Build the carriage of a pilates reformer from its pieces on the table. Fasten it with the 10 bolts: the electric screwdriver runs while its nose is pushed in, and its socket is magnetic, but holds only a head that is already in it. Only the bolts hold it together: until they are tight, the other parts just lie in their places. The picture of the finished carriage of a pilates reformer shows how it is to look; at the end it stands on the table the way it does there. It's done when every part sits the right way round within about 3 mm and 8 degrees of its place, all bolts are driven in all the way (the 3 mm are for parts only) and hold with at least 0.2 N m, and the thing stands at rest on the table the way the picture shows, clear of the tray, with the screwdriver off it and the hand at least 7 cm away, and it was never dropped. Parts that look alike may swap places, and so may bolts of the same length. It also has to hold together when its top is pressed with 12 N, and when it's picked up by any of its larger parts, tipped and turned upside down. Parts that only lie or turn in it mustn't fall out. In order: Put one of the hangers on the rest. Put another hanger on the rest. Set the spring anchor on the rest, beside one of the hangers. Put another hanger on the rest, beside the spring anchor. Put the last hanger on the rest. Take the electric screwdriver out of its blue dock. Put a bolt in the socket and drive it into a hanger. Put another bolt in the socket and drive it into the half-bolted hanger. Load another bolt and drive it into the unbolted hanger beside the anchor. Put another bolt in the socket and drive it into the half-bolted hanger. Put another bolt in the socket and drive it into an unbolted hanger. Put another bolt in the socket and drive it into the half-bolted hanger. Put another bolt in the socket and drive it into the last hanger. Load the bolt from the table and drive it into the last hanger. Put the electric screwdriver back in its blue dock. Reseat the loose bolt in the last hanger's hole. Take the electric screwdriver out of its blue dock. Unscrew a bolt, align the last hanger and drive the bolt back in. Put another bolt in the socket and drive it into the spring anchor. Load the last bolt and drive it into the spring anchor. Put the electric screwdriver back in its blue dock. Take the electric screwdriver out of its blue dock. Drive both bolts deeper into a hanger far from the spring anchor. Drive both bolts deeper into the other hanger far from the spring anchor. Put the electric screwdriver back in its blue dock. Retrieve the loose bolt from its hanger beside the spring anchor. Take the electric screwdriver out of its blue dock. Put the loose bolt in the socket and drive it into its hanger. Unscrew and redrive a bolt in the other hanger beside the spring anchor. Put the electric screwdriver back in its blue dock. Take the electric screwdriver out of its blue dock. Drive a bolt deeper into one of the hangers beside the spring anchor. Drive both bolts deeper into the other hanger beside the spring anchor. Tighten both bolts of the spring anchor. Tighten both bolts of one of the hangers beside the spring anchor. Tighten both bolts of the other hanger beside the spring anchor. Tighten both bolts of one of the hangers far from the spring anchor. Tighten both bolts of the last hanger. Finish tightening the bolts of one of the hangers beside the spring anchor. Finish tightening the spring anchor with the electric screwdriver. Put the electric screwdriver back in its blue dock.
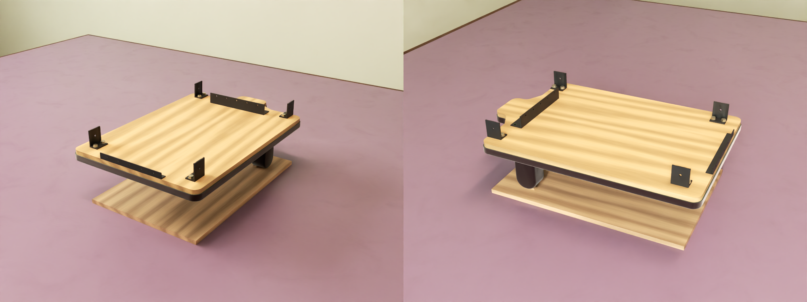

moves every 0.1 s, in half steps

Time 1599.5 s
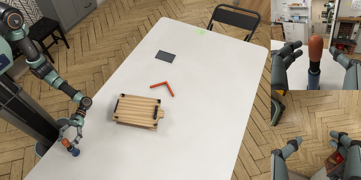C556 R319707186501600495515495401062t500460645i512539647m488539646e269639251 L399729325473500404404499527061t500540646i512462646m488462647e358689418

L493498488
L496498495499500498500
hold
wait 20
L499498506498500501500
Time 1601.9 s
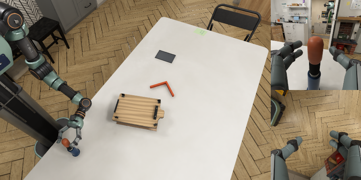C556 R319707186501600495515495401062t500460645i512539647m488539646e269639251 L398729324473500404404500527061t500540646i512462646m488462647e357689417

L502498509496500501500
L503498510494500502500
L503498508494502502500
hold
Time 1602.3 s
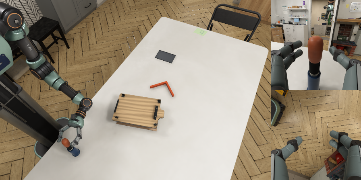C556 R319707186501600495515495401062t500460645i512539647m488539646e269639251 L399729325472497404404500528061t500540646i512462646m488462647e359689417

L500498503498500501500
L498498504
Lt500495500i500505500m500505500
hold
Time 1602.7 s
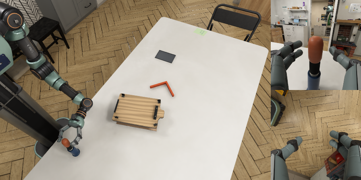C556 R319707186501600495515495401062t500460645i512539647m488539646e269639251 L399729325472496404404499528060t500539646i512462647m488462647e359689417

Lt500495500i500505500m500505500
Lt500495500i500505500m500505500
Lt500495500i500505500m500505500
Lt500495500i500505500m500505500
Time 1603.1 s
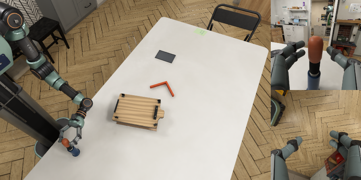C556 R319707186501600495515495401062t500460645i512539647m488539646e269639251 L399729325472496404404499528047t500532646i512468647m488468647e359689417

Lt500494500i500505500m500505500
Lt500494500i500505500m500506500
Lt500494500i500505500m500506500
Lt500494500i500505500m500506500
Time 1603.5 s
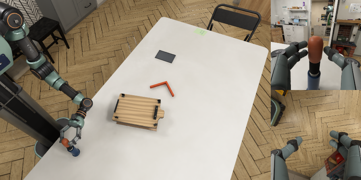C556 R319707186501600495515495401062t500460645i512539647m488539646e269639251 L399729325472496404404499528034t500526646i512474647m488475647e359689417

Lt500494500i500505500m500506500
Lt500497499i500501500m500502499
Lt500484494i500511497m500513496
Lt500472486i500521492m500522491
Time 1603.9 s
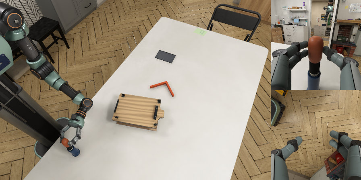C556 R319707186501600495515495401062t500460645i512539647m488539646e269639251 L399729325472496404404499528030t500523646i512476647m488476647e359689417

Lt500466482i500527489m500528489
Lm500528489
Li500527489m500528488
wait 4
Li500528489
Lt500468484
hold
L500496503
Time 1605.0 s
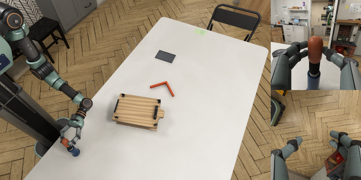C556 R319707186501600495515495401062t500460645i512539647m488539646e269639251 L399729325472496404404499528028t500521645i512476646m488476647e359689417

L500492503
L500484503m500529488
L500472503
L500458503
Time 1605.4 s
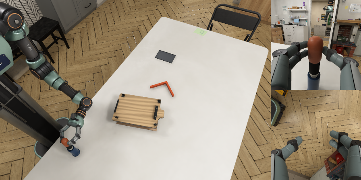C556 R319707186501600495515495401062t500460645i512539647m488539646e269639251 L399727325472496404404499528028t500521645i512476646m488476647e357689418

L500444503
L500436503
L498430501
L498428501t500469484i500528488
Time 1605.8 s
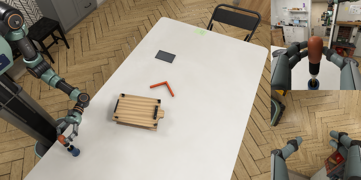C556 R319707186501600495515495401062t500460645i512539647m488539646e269639251 L399715325472497404404499528028t500521645i512476646m488476647e352688420

L498436501
L498444501
L498456501
L498466504
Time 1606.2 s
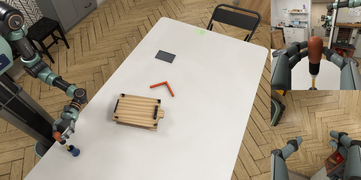C556 R319707186501600495515495401062t500460645i512539647m488539646e269639251 L399704325472497404404499528028t500521644i512476646m488476647e348688421

L501474504
L500484503
L500492503
hold
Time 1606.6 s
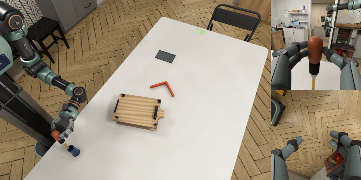C556 R319707186501600495515495401062t500460645i512539647m488539646e269639251 L399700325472496404404499528028t500521644i512476646m488476647e348688421

hold
Lt500469485
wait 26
Lt500470486
hold
hold
hold
hold
hold
Li500529487
hold
hold
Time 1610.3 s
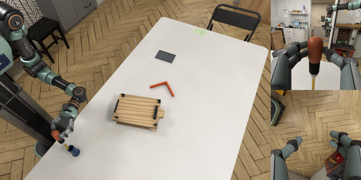C556 R319707186501600495515495401062t500460645i512539647m488539646e269639251 L399700325472496404404499528028t500521645i512476646m488477647e348688421

hold
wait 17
Lm500529487
hold
hold
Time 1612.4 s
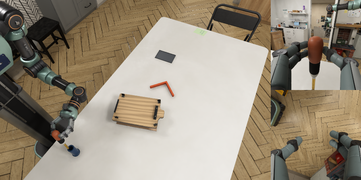C556 R319707186501600495515495401062t500460645i512539647m488539646e269639251 L399700325472496404404499528028t500522645i512477646m488477646e348688421

Lm500529488
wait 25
L501496502
L512490499500502500500
L525482494502504499500
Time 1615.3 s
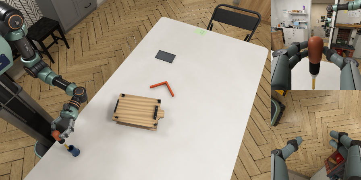C556 R319707186501600495515495401062t500460645i512539647m488539646e269639251 L400699324471496404404499529028t500522645i512477646m488477646e349688420

L546470491503506498500
L557462490503506498500
L562458489503506498500
L554460490504504499500
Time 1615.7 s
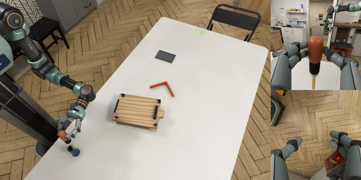C556 R319707186501600495515495401062t500460645i512539647m488539646e269639251 L412692322467499405405500533028t500522645i512477646m488477646e361689418

L540466493504504499500
L522478496
hold
hold
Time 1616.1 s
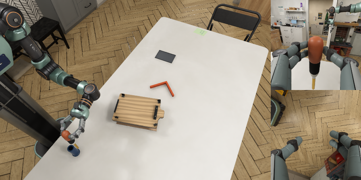C556 R319707186501600495515495401062t500460645i512539647m488539646e269639251 L416689320466501406406499534028t500522645i512477646m488477646e368688416

hold
hold
hold
B500502500
B502510500
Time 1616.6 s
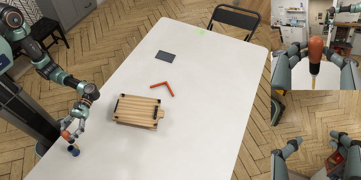C556 R319707186501600495515495401062t500460645i512539647m488539646e269639251 L416689321466501406406499534028t500522645i512477646m488477646e368688416

B503522500
B505535500
B507546501
B509557501
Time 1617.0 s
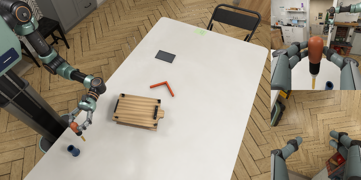C556 R329707198501600495516495401062t500460645i512539647m488539646e277639261 L426689333466501406406500534028t500522645i512477646m488477646e376688427

B510562500
B510566500
B510567501
B509565501
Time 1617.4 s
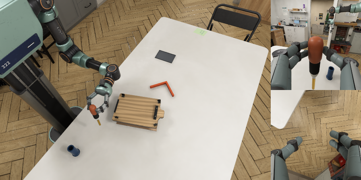C556 R347707220501600495516495401062t500460645i512539647m488539646e295639282 L444689355466501406406499534028t500522645i512477646m488477646e393688447

B509562501
B509556500
B508549500
B506537500
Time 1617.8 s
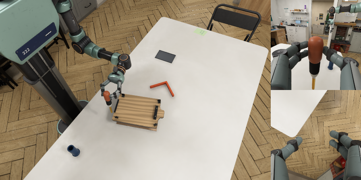C556 R361706238500600495516495401062t500460645i512539647m488539646e310639301 L458689373466501406406499534028t500522645i512477646m488477646e407688466

B504526501
B502513500
hold
hold
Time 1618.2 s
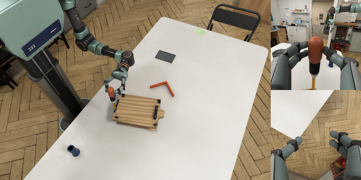C556 R364706242501600495516495401062t500460645i512539647m488539646e314639306 L461689377466501406406499534028t500522645i512477646m488477646e412688471

hold
hold
hold
hold
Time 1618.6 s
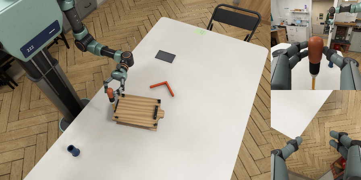C556 R364707241501600495516495401062t500460645i512539647m488539646e314639306 L461689376466501406406499534028t500522645i512477646m488477646e412688471

hold
hold
hold
hold
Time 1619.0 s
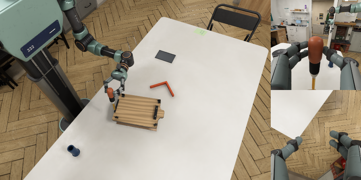C556 R364707241501600495516495401062t500460645i512539647m488539646e314639306 L460689376466501406406499534028t500522645i512477646m488477646e412688471

hold
R500496507t500503500i500497500m500497500 L501500504
R504502512502498499500t500506500i500496500m500496500 L498506501
R511510519505496496500t500514498i500490499m500490499 L495516496
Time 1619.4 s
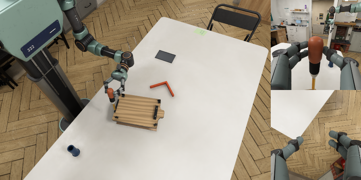C556 R365707243501600496517496401055t500464645i512536647m488536646e314639306 L461690376466501406406499534028t500522645i512477646m488477646e412688471

R523524535511492492500t500520496i500484497m500485498 L492530493499502498500
R534536549515490487500t500497500i500501500m500501500 L493540490499504498500
R546546566518488484500m500506501 L496542491
R553552575520484480500 L498536494500502500500
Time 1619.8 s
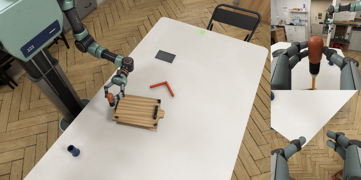C556 R373716253510599507524505403050t500466645i512533646m488534646e315645308 L459699373465501406406500535028t500522645i512477646m488477646e412688469

R557550580522484479500 L499524498t500470486
R557548580523484478500 L498512501
R556542583522484476500
R557540584522484476500
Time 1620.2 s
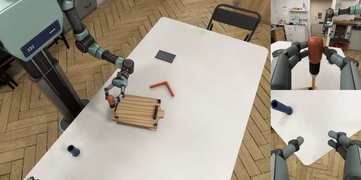C556 R385726270524594525537515408055t500464645i512535647m488536646e319654313 L459701373464501407407500536028t500522645i512477646m488477646e413688468

R560536588519484476500
R560532588519486476500
R561526592521486475500
R561516592521488475500
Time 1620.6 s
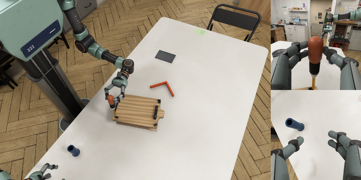C556 R398732288536584541549520415055t500464645i512535647m488536646e323664319 L459701373464501407407500536028t500522645i512477646m488477646e413688468

R561508592520488473500
R560504595520488470500
R560500595520488470500
R562498591519490471500
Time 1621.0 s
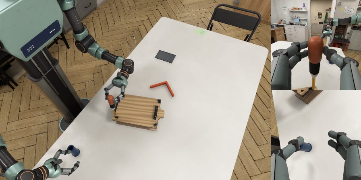C556 R411733307548568555560521423055t500464645i512536647m488536646e327671326 L459701373464501407407500536028t500522645i512477646m488477646e413688468

R564494590519490471500
R562490591519490469500
R561484592519492469500
R558478592519494469500
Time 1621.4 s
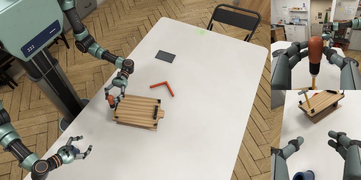C556 R425730326557549566569516429055t500464645i512536647m488536646e333678335 L459701373464501407407500536028t500522645i512477646m488477646e413688468

R559470590519494466500 Li500529487
R558464589519496466500
R557460587519496466500
R553458585518498467500
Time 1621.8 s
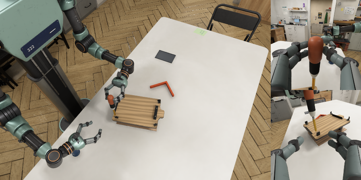C556 R437723344563525574574508433055t500464645i512536647m488536646e339683345 L459701373464501407407500536028t500522645i512477646m488477646e413688468

R551458582518500467500
R548458579516500468500
R543466565512500476500
R536474553508500484500
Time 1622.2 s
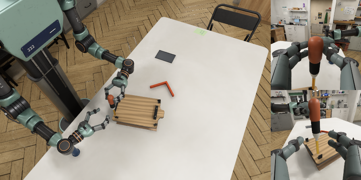C556 R447715358566504575575501434055t500464645i512536647m488536646e345686355 L459701373464501407407500536028t500522645i512477646m488477646e413688468

R525484537506500491500
R513492520502500496500
R504498509
hold
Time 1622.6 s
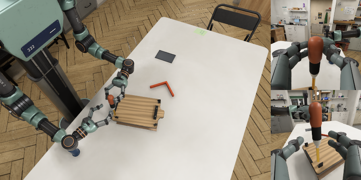C556 R450714362566501575575499434055t500464645i512536647m488536646e348687359 L459701373464501407407500536028t500522645i512477646m488477646e413688468

hold
hold
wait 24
Lt500470487
hold
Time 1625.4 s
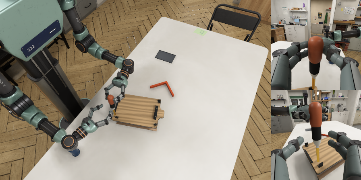C556 R450714362566501575575499434055t500464645i512536647m488536646e348687359 L459701373464501407407500536028t500522645i512477646m488477646e413688468

hold
Lt500469486i500528487m500528488
Lt500468485
Lm500527488
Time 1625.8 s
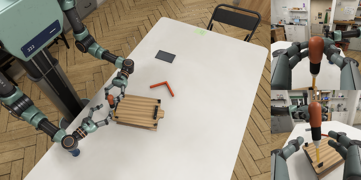C556 R450714362566501575575499434055t500464645i512536647m488536646e348687359 L459701373464501407407500536028t500523646i512478645m488478646e413688468

Li500527488
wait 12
Lm500526489
hold
Li500526489
Ri500499500m500499500
R500498503t500504500i500495500m500495500
R504498505
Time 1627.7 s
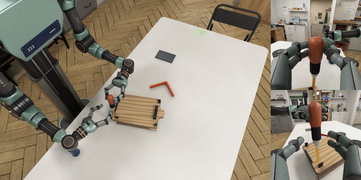C556 R450714362566501575575500434051t500465645i512533647m488534646e348687359 L459701373464501407407500536028t500523646i512478645m488478646e413688468

R508498511t500504500m500495500
R513500518497500500500t500504500i500497500 L497498502
R518502524t500511498i500491498m500492498 L497500502t500467484
R523504528497500500500t500518496i500486497m500487497 L500504503
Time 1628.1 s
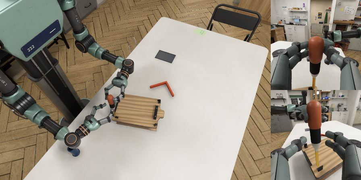C556 R453714366566502575575499434037t500473644i512527646m488527646e350687361 L459702373464501407407500536028t500523646i512478645m488478646e413688468

R522512526t500498500i500501500m500501500 L501510504
R519520523498500501500t500492502 L498518504
R515522517i500508502 L497518502
R510516513497500500500 L498514501
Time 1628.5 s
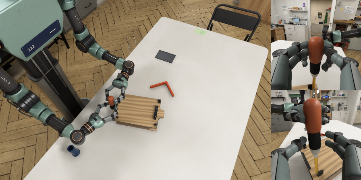C556 R458718370566503575575498434043t500470645i512529646m488529646e355687364 L459706374464501407407500536028t500523646i512478645m488478646e413687468

R503510508 L498508501
hold
hold
hold
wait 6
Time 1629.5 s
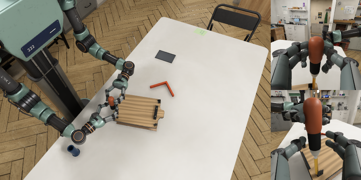C556 R458719370566503575575498434044t500469645i512530647m488530646e356687364 L459707374464501407407500536028t500523646i512478645m488478646e414687468

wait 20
Li500525490
hold
hold
Lt500466483
hold
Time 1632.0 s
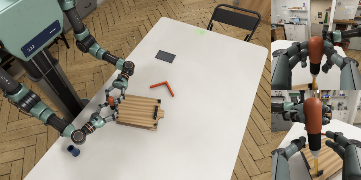C556 R458719370566503575575498434044t500469645i512530647m488530646e356687364 L459707374464501407407500536028t500523646i512478645m488478646e414687468

hold
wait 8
Lm500526490
hold
hold
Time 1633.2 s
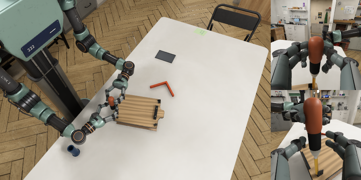C556 R458719370566503575575498434044t500469645i512530647m488530646e356687364 L459707374464501407407500536028t500523645i512478646m488478646e414687468

hold
Li500526489m500527489
hold
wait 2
R500498503498500501500 L501498502
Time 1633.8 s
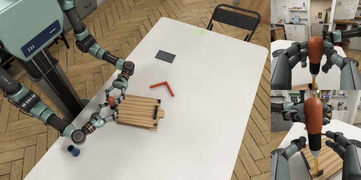C556 R458719370566503575575498434044t500469645i512530647m488530646e356687364 L459707374464501407407500536028t500522645i512477646m488478646e414687468

R498498504
L501498502
R497500502
R497500502 L498500501
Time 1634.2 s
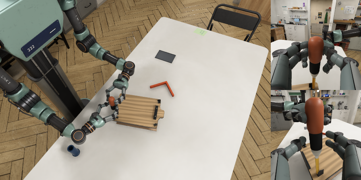C556 R458720371566504575575498434044t500469645i512530647m488530646e356687365 L460707374464501407407500536028t500522645i512477646m488478646e414687468

R497502502 L498502501
R497504502 L498502501
R498504501t500505500i500495500m500496501 L498502501
hold
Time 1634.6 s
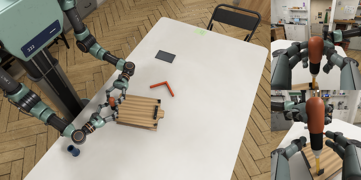C556 R458721371566504575575498434040t500471645i512528647m488528647e356687364 L460708374464501407407500536028t500522645i512477646m488478646e415687467

Rt500505500i500495500m500496500 L498500501
R498498501t500505500i500495500m500495500
Rt500505500i500495500m500494500
Rt500505500i500495500
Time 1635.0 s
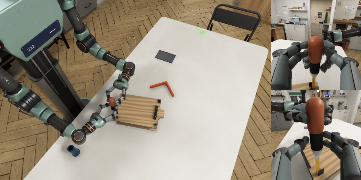C556 R458721371566504575575498434028t500477645i512523647m488523647e356687364 L460708374464501407407500536028t500522645i512478646m488478646e415687467

Rt500505500i500499500m500495500
Rt500501500i500499500m500499500
Rt500512495i500489496m500490496
Rt500524488i500479492m500480492
